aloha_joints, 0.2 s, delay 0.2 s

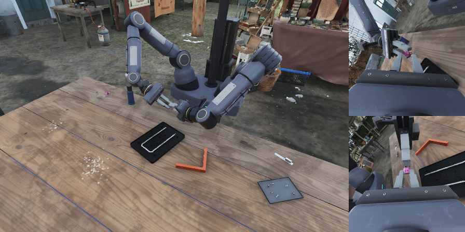R joints 32 37 27 111 40 51 -97, 426 -73 917, 0 92 -40, 86 -21 -47, 15. L joints 4 51 13 88 42 71 -7, 443 -35 928, -37 -88 -30, -35 44 -83, 26. Torso joints 455. Base. Camera 1104 316 1474, -69 -36 -63, -48 88 2
[0.069, 0.898, 0.220, 1.543, 0.729, 1.247, -0.128, 0.24, 0.563, 0.643, 0.475, 1.931, 0.694, 0.892, -1.701, 0.13, 0.455, 0.000, 0.000, 0.000]

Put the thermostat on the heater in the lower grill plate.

[0.051, 0.910, 0.229, 1.566, 0.739, 1.211, -0.138, 0.24, 0.563, 0.643, 0.475, 1.931, 0.694, 0.892, -1.701, 0.00, 0.455, 0.000, 0.000, 0.000]
